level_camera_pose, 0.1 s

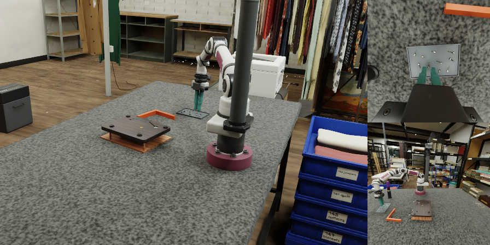R 96 555 1681, -5 100 -8, -78 1 63, 11. Camera 587, 2 36 93, 100 -4 0
R524639670495600492422501563011

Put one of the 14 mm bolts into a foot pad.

R525640671495600493421500562011
